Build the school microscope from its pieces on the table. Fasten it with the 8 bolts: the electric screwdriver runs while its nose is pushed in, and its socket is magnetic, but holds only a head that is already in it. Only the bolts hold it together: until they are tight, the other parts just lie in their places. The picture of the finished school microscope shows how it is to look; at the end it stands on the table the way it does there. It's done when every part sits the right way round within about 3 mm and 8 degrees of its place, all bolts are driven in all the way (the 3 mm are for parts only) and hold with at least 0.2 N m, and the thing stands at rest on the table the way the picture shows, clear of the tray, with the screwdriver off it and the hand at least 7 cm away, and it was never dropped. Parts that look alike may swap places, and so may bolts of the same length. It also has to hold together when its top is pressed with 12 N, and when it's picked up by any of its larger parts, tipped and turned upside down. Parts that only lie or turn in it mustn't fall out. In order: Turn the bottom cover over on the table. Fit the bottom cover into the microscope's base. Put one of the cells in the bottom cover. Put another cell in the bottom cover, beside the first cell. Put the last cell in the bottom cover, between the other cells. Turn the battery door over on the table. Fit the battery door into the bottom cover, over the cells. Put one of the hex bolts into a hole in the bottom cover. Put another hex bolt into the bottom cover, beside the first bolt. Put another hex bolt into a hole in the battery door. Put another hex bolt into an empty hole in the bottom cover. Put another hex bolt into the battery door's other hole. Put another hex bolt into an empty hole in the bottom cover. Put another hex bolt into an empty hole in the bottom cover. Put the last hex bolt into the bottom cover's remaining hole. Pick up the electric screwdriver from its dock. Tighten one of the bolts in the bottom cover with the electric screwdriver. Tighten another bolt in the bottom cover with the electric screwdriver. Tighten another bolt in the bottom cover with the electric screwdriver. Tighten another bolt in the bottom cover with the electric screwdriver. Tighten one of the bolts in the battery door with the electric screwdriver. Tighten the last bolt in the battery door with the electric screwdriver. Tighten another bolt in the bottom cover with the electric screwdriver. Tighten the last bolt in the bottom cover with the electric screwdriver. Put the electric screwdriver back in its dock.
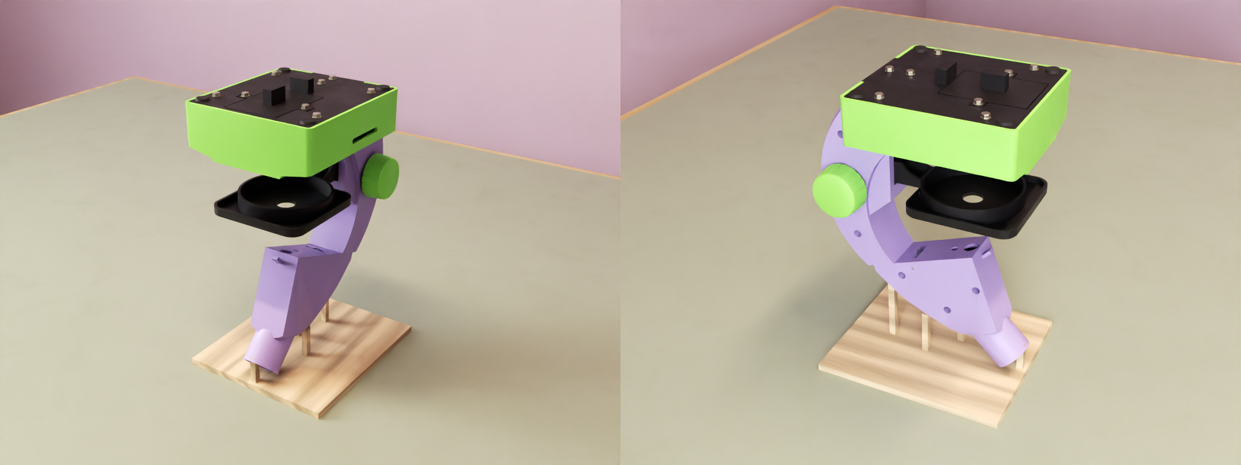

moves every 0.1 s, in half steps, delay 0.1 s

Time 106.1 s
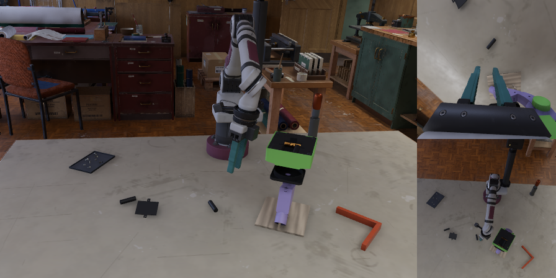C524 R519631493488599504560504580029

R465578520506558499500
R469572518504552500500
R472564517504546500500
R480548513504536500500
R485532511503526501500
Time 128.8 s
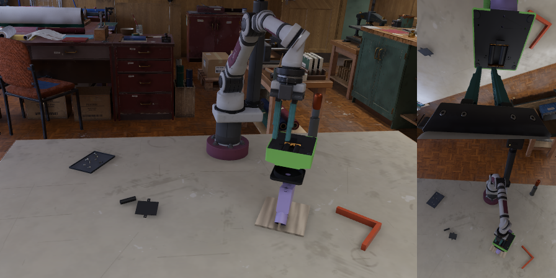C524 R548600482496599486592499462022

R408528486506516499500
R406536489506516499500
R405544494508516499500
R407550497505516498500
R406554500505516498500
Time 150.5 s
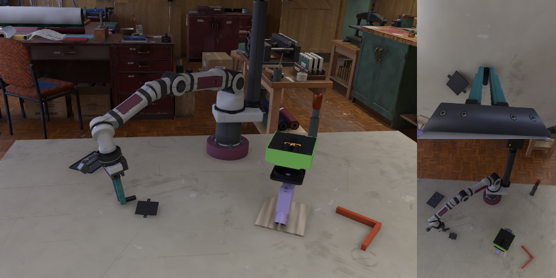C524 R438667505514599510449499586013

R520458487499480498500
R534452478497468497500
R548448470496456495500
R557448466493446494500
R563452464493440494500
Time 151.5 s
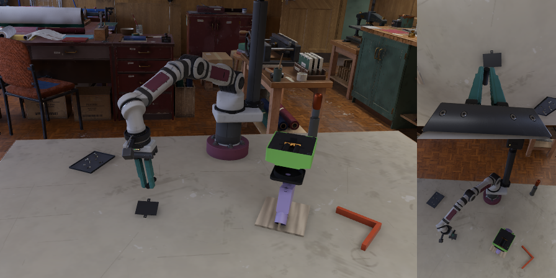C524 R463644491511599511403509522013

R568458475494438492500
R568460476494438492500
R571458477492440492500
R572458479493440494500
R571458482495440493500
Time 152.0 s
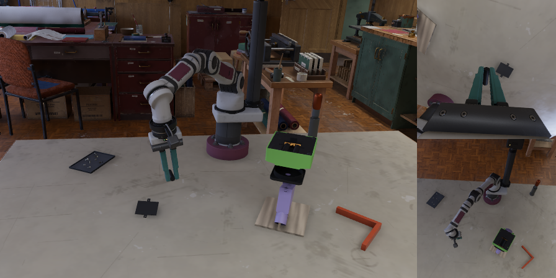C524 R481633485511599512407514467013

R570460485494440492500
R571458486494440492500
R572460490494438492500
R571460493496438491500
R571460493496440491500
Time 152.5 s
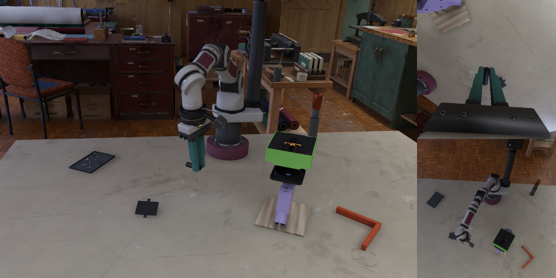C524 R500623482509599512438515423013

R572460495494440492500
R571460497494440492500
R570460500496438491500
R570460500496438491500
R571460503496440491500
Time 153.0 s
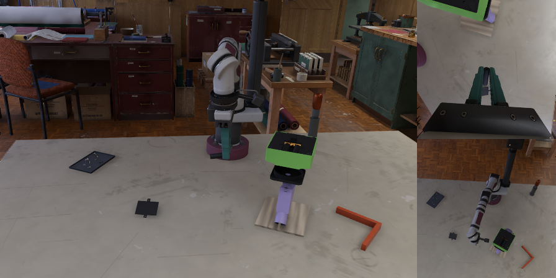C524 R518612482509599513488514402013

R571458508496440491500
R572460514496438491500
R571462521496438491500
R570464524497440493500
R568466525497440493500
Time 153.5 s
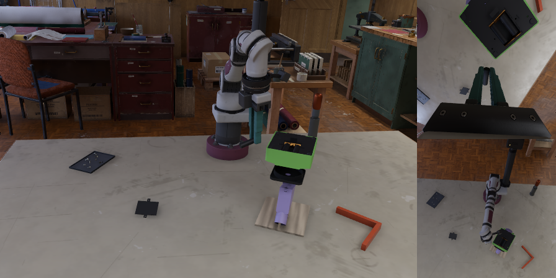C524 R536602485508599514542509410013

R567472523498438490500
R564478522498440490500
R562488516498442490500
R559496511498444490500
R553504505499454492500
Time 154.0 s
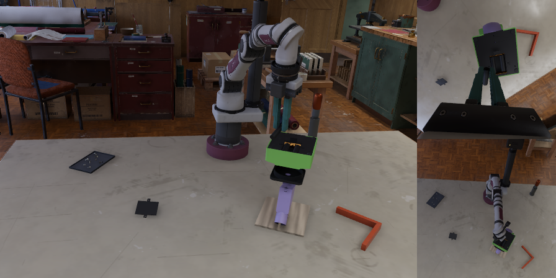C524 R552596491507598516583503444013

R540510502498464495500
R526512499498478496500
R514510498499488498500
R505506498
R502504499
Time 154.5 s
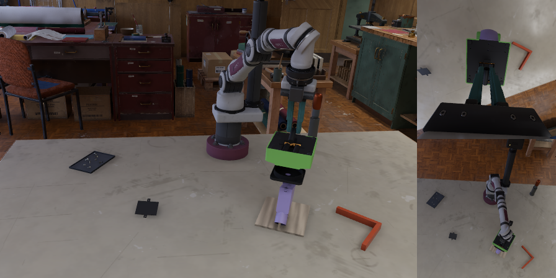C524 R559598491507598516594499465013

hold
hold
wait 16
R500502500
R500506500
R499510498497500499500
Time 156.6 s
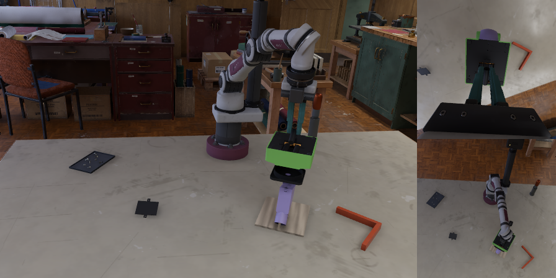C524 R559599491507598516594499465013

R497516499
R497520499
R500520500498500501500
R500518500
R500516500
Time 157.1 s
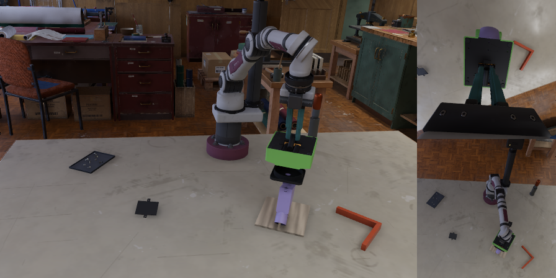C524 R559603491507599515594498465013

R500514500
R500510500
hold
hold
R500500500
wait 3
R500500500500500500514
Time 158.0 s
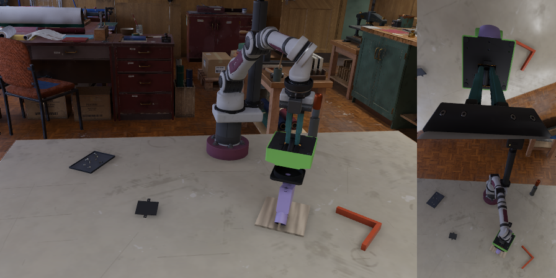C524 R559606491507599515594498465013

R500500500500500500509
hold
hold
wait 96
R500498500
R500492500
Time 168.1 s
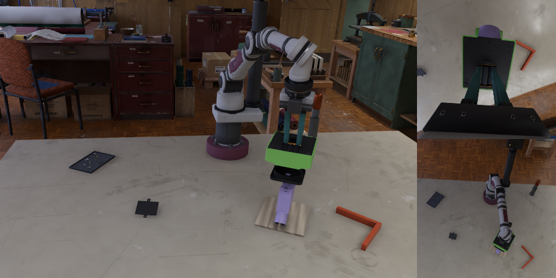C524 R559606491507599515594498465022

R497484499500498500500
R494476496498496501500
R484470494496492502504
R467468490493482503500
R448474486490472507505
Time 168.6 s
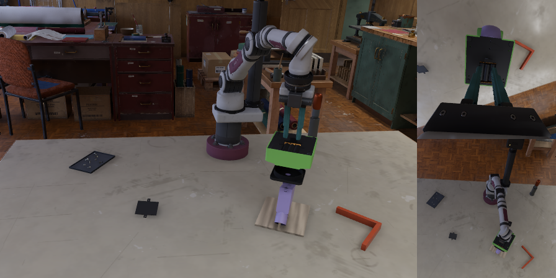C524 R558601490506599514595499467022

R426484480488460512500
R410498479487452515507
R401508478488448518500
R401520483491448519506
R401532489494448522500
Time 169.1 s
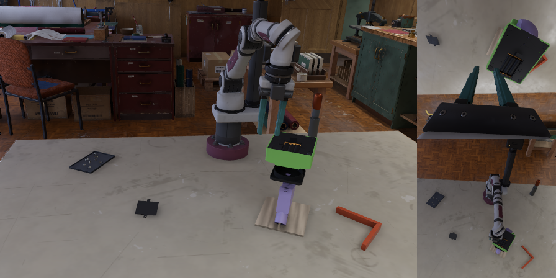C524 R538599485494600504600506502034

R405544494497452523507
R409556496500454524500
R414564499503456523505
R416568502506458524500
R417568506509460525506
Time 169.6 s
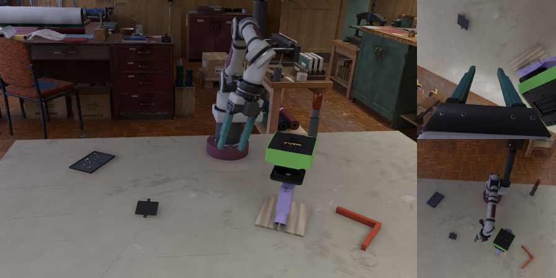C524 R513610483476597496587523543052

R418568508510460524500
R419568509515462524506
R417568515518462525500
R417568519519464524506
R417568521521464523500
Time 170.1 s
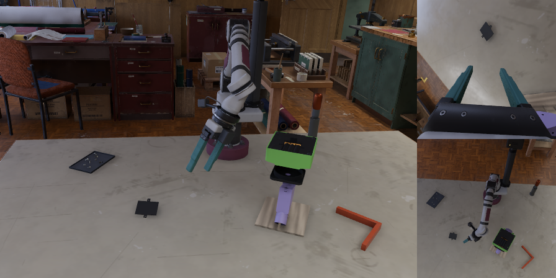C524 R492627484458591496561532572064

R419568525526464524506
R422568526528466525500
R423568528530468524503
R426568530532470523500
R430564531533472520500
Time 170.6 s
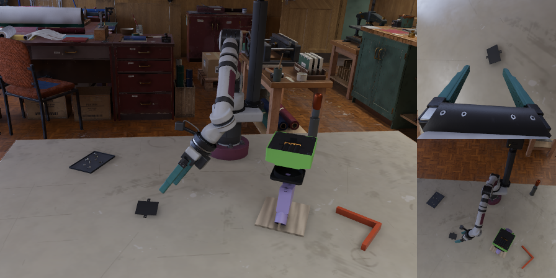C524 R471644490441581500530521593079

R440556528530476518500
R453544523524480514500
R468530516517486510500
R481518511511492506500
R491508504
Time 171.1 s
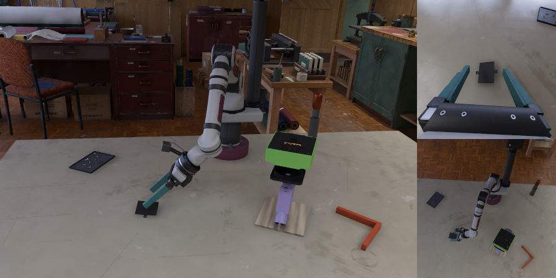C524 R457656496431572506509501600079

hold
hold
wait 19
R501502502500500500472
R499504503
R498508505498500501460
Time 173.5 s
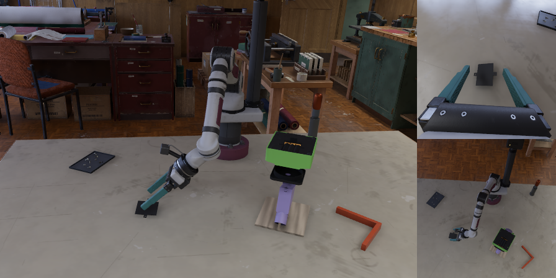C524 R456657497430571506508499600079

R498512505
R499514503500502500480
R500514500
R500514500500500500500
R500512500
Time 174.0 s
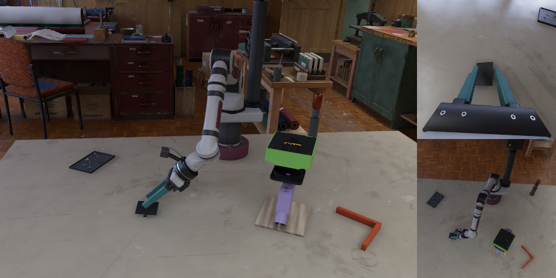C524 R455660498430571507509500600038

R500508500500500500514
hold
R500498500500500500533
hold
R500498500
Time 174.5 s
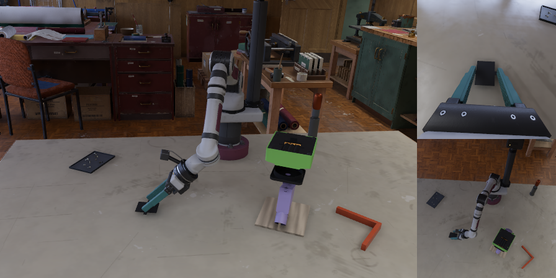C524 R455662498429570507509500600058

hold
R500498500500500500509
hold
hold
hold
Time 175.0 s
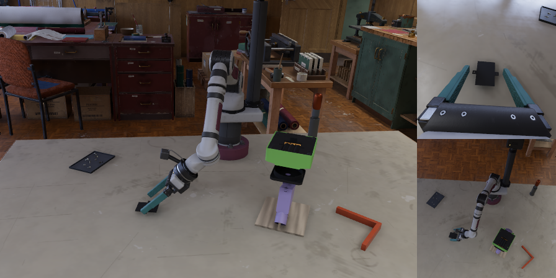C524 R455662498429570507509500600080

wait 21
R500502500
R499506498
R499512498
R500516500499500498500
R500516500
R500514500
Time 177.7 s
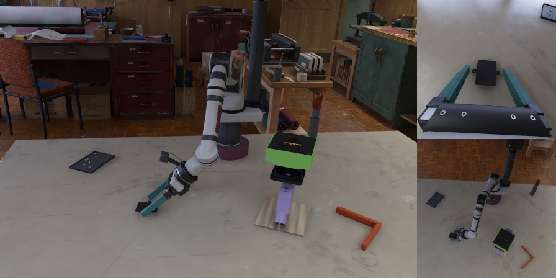C524 R455664497430571506509500600080

R500510500
hold
hold
R499498498500500500497
hold
R500500500
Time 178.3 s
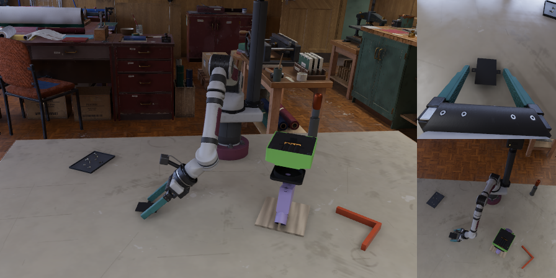C524 R455666497430571506509500600080

R500500500500500500497
hold
R500500500500500500497
hold
R500500500500498500497
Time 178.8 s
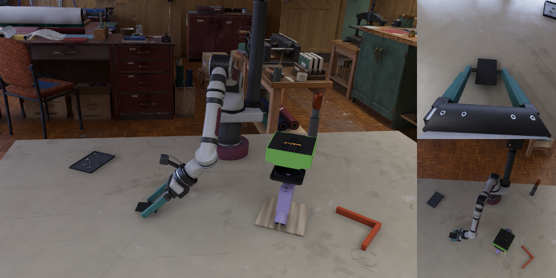C524 R455666497430571506509500600071

hold
R500500500500500500497
hold
R500500500500500500497
hold
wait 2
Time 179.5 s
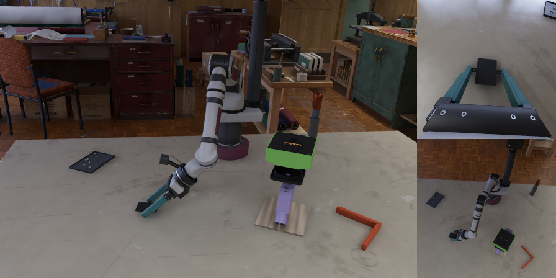C524 R455666497430571506508500600067

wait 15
R502494499
R502488499
R500480500499500498500
R500474500496502495500
R502470499491502489500
R503470497485502480500
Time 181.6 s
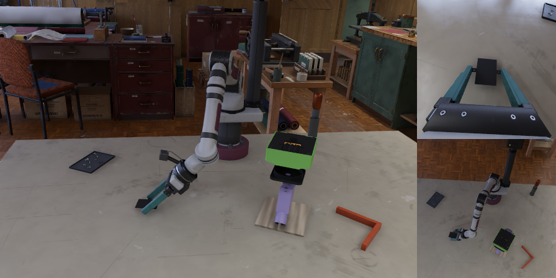C524 R455662497431572505508501600067

R505480496477504468500
R507490495471506460500
R506496493467506455500
R508500492469506455500
R508502492473506457500
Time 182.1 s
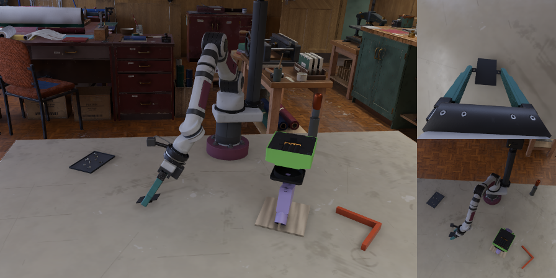C524 R457658496453588491515518597067

R507502495476506460500
R505502496479506461500
R507502495479506463500
R507502495481506462500
R507500495481506458500
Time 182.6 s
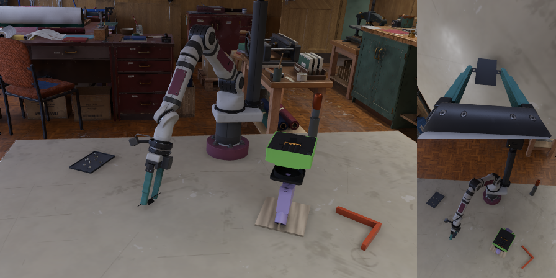C524 R459659494484595473529530591067

R510500493481508452500
R512498493481508447500
R512496493481506443500
R510494493482506440500
R510496493484506439500
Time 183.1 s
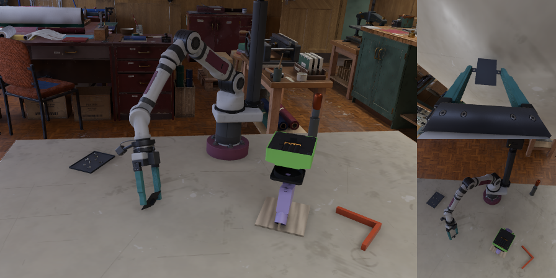C524 R462659493521589459547527584067

R511496495488504438500
R510500498489502441500
R508504499492502447500
R504512500496502460500
R501518502500502476500
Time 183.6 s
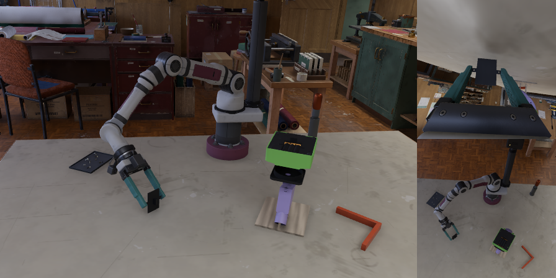C524 R465659492560563450559507580067

R495520504506502493500
R492518508512500508500
R489516509518500521500
R488514512524500529500
R487514510525500533500
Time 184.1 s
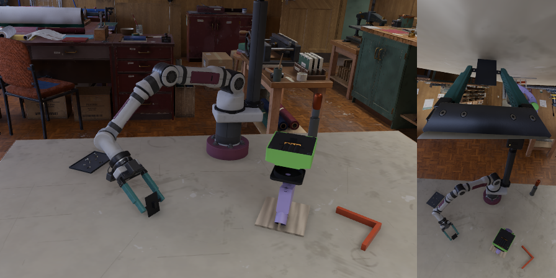C524 R464662493562564454560499580067

R489514509525500533500
R490514507525500533500
R492514506525500533500
R493512505525498533500
R493510505525500533500
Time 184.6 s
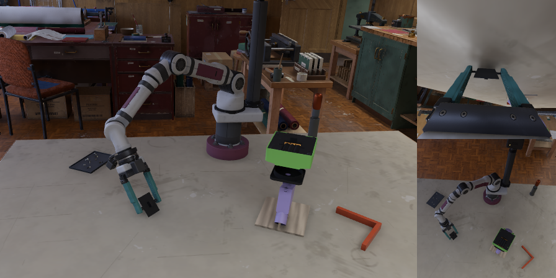C524 R460666496541586470561499579067

R495510504525500533500
R495510502525500533500
R497510503524500529500
R497506503520500526500
R498504501515500520500
